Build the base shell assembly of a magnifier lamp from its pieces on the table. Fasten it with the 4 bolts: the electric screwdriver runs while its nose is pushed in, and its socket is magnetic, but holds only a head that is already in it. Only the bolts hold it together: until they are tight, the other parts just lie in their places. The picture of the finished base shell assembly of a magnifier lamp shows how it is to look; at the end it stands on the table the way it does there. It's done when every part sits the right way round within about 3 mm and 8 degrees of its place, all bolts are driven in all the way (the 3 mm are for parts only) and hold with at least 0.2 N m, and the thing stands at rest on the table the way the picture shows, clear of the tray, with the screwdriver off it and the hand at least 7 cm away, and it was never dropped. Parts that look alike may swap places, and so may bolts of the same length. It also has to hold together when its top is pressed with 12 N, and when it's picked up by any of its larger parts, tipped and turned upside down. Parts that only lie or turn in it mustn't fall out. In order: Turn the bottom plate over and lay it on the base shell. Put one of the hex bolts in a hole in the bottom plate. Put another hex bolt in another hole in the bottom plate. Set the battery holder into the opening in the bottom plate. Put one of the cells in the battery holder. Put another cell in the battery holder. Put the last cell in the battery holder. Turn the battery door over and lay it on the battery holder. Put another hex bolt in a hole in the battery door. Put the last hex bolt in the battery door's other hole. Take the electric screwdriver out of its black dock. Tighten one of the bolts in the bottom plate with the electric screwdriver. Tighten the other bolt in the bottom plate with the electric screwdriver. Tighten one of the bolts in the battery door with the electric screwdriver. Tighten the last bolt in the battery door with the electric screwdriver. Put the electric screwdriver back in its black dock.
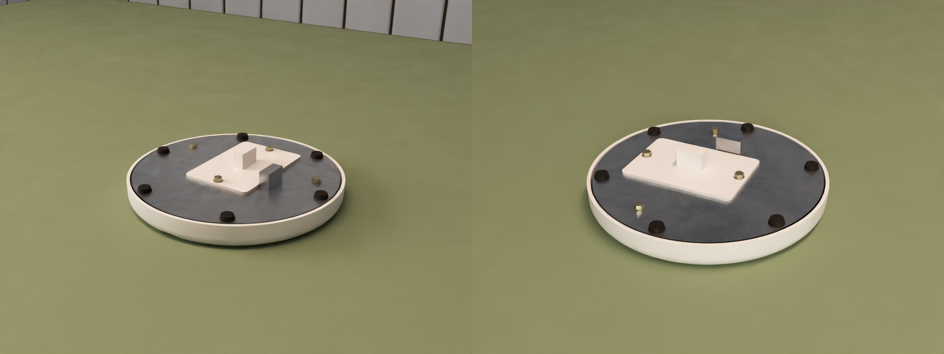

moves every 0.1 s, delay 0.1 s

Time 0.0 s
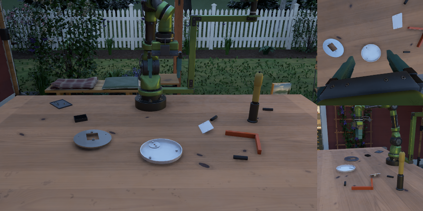C522 R506569487500600500600500501094e493504564

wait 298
R499501500500501500479
R494505499500503500500
R486510497500507500500
R477518495500512500500
R470523493500516500500
R465527491500518500500
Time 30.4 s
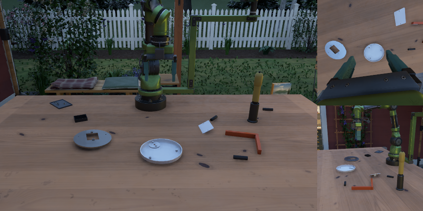C522 R501573486500600500600500490083e492504563

R462530491500520500500
R460531491500521500500
R460530491500521500500
R461530491500521500500
R461530492500521501500
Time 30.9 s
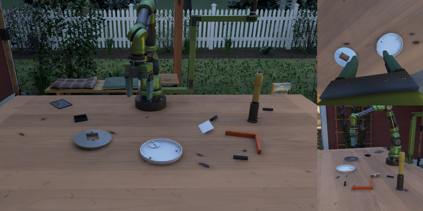C522 R481589481500600500589500455073e490507554

R460530492500520501500
R460530492499520500500
R460530492499521500500
R460529492500521500500
R461529491500520500500
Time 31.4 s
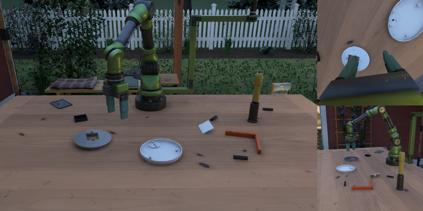C522 R459605477500600500566500425073e485512541

R462528491499520501500
R466527492499518501500
R472524493500515500500
R481523495500510500500
R488521497500506500500
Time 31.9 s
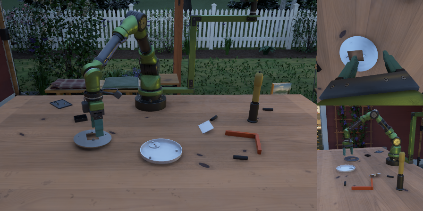C522 R441620473500600501537500407073e477522528

R494517499499503500500
R498511500
R500505500
hold
hold
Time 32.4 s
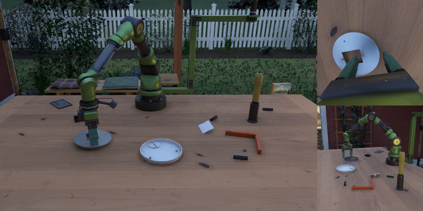C522 R437627472501600500531500405073e474526524

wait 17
R500503500
R500507500
R501511500
R501512500
R500511499
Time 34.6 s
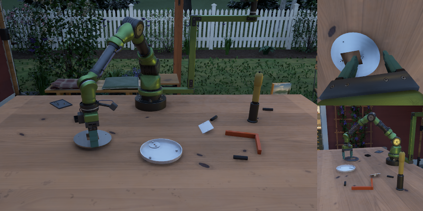C522 R437630472500600500531500405073e474527523

R500509500
R500506500
hold
hold
R500500500500500500460
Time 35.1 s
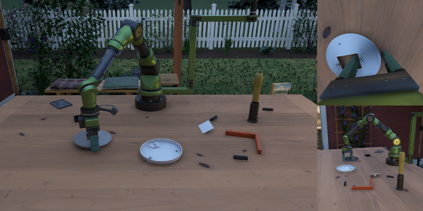C522 R437634472501600500531500405073e473529522

R500500500500500500460
R500500500500500500460
hold
R500500500500500500460
R500500500500500500490
R500500500500500500490
R500500500500500500490
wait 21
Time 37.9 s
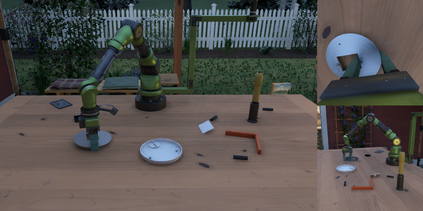C522 R437634472500600500531500405057e473529522

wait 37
R500494500
R501487501500501500500
R506483503500505501500
R513483507501510501500
R522488511502516500500
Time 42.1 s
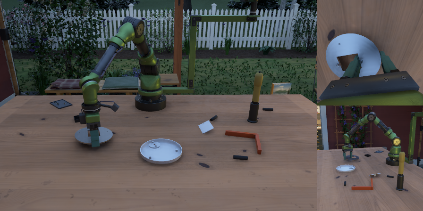C522 R438630472500600499528499404057e475527524

R527493515501522500500
R532496518501525500500
R533496518501525500500
R531497517501523500500
R528497516501521500500
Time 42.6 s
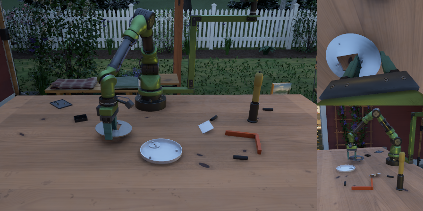C522 R455627481500600499485499401057e486519530

R524497514502518500500
R520497511502515500500
R515498508501512500500
R512499507501509499500
R512501506501508499500
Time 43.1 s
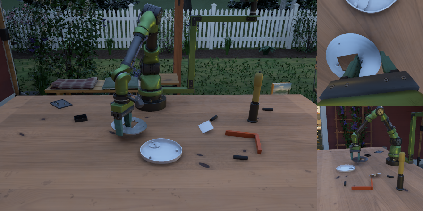C522 R466626487499600499457499410057e494515536

R511505506501508499500
R509509505501506500500
R506512504502504500500
R503511501
R500509500501500499500
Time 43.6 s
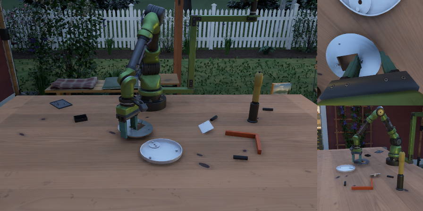C522 R470631489499600500447500415057e497516535

R499505500
hold
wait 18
R501499500
R501501500500500500516
hold
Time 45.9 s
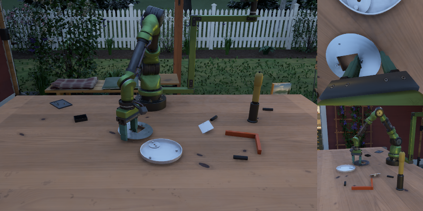C522 R470634489500600500448500415057e497517533

hold
R500500501
hold
hold
hold
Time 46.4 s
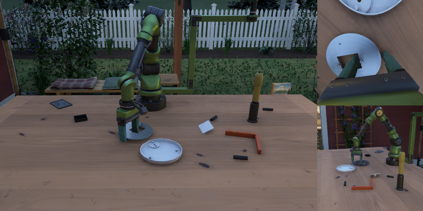C522 R470634489500600500448500415073e497517533

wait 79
R499494500
R499485501500501499500
R496479503502505495500
R491478506504511490521
R485480510507518485500
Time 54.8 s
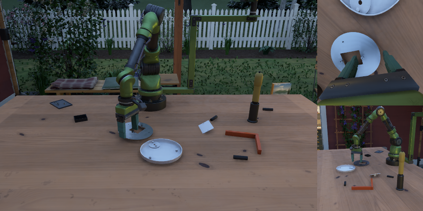C522 R470630490501600500447501415073e496515536

R481484512509525482500
R478490512509529482500
R478495511510529483500
R481496509511527481500
R486495508512525477500
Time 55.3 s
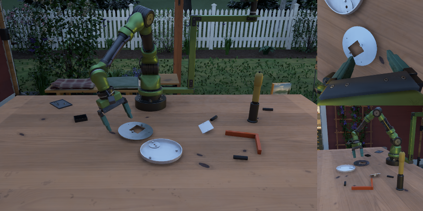C522 R459621496535594507420533450094e483518532

R491495507511521473500
R494494505510516470500
R496494504508512467500
R497494503507510466500
R497494501506508468500
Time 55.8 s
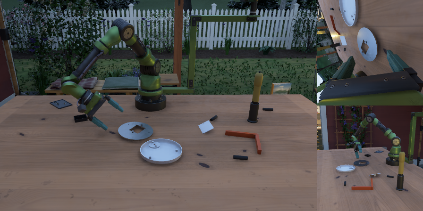C522 R454619499577563504438577488094e461531525

R497494500504506471500
R500498500503505477500
R504504500503504483500
R507507500502502490500
R507508500
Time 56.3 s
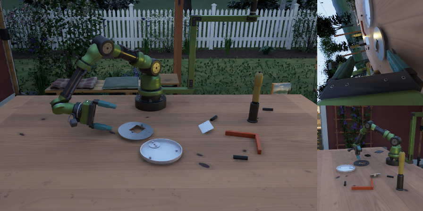C522 R454617500598521498479598500094e441547527

R505506500
hold
hold
hold
hold
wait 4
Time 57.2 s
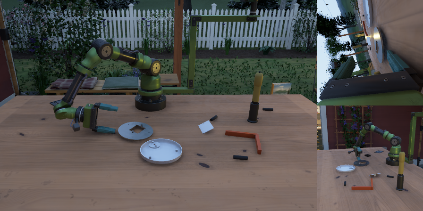C522 R456620500598517498483598500094e441549526

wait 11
R502500500
R507501500
R511502500
R512501500
R512501500
R512500499500501500500
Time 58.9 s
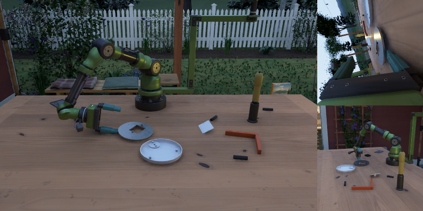C522 R460620500598517498483598500094e443548525

R512500499
R510500499
R507500500
hold
hold
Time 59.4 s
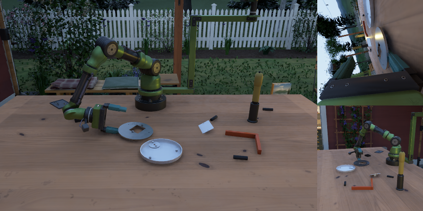C522 R465620499598517497483598501094e447546523

R500500500500500500481
hold
hold
hold
hold
hold
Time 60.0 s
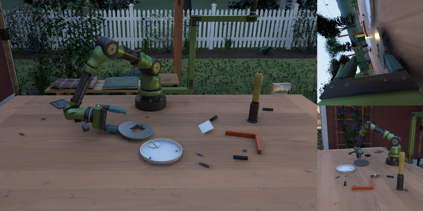C522 R465620499598518497482598501076e447546523

R501499500500500500481
hold
R500500500500500502477
R500500500500500504500
R501500499500500505477
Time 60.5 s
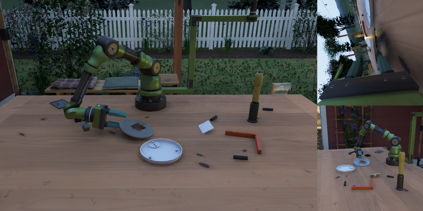C522 R465621499598519497481598501043e448546523

R501500499500500506500
R500500500500500507475
R500500500501500507500
R500500500501500507500
hold
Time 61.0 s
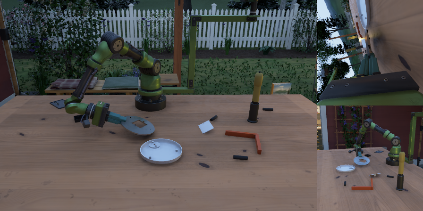C522 R466621499595532497468595501005e453541522

hold
R500498500
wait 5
R500499500500500498500
hold
hold
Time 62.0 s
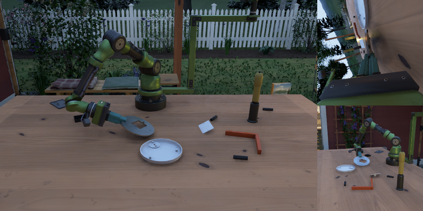C522 R466621499594535497465594501005e455540521

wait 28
R500497500
R500489500499500499500
R500481500498499501500
R498474499494499507500
R495471498489499514500
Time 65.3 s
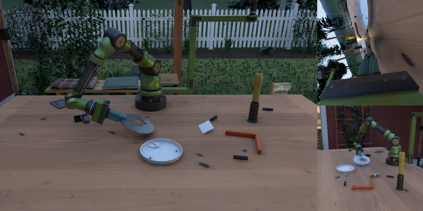C522 R466617499593536497464593500005e457537523

R493471497486498518500
R493473496484497519500
R493476497483494519500
R492479498483492518500
R492482498483490517500
